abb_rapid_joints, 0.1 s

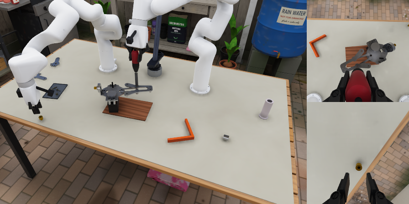R joints 22 39 -35 94 26 55 -143, 653 -396 86, 0 1 -100, 87 50 0, 37. L joints 36 -25 18 133 -12 58 -120, 333 26 303, 38 0 -92, 2 -100 1, 36. Camera 1285 499 881, -72 -28 -64, -37 93 0
T_ROB_R: MoveAbsJ [21.6,38.7,-34.9,94.2,26.0,55.5,-142.5], vmax, fine, tool0;
T_ROB_R: g_MoveTo 37.0;
T_ROB_L: MoveAbsJ [36.3,-25.2,17.9,133.2,-12.4,58.0,-119.7], vmax, fine, tool0;
T_ROB_L: g_MoveTo 36.4;

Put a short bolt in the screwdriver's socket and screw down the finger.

T_ROB_L: MoveAbsJ [36.3,-25.1,17.8,134.2,-12.3,56.9,-119.6], vmax, fine, tool0;
T_ROB_L: g_MoveTo 0.0;
